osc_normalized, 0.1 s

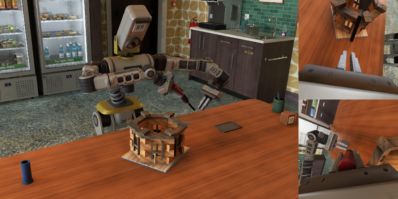R 460 83 305, 20 79 -58, 54 -58 -61, 30. L 443 246 187, -2 -64 -77, -99 -8 10, 12. Base. Camera 1688 -857 827, -80 49 -34, 52 85 1

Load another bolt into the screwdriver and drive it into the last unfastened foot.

[0.041, -0.055, 0.059, -0.066, 0.028, -0.040, 1.00, 0.000, 0.118, -0.019, 0.066, 0.081, 0.112, 0.77, 0.000, 0.000, 0.000]
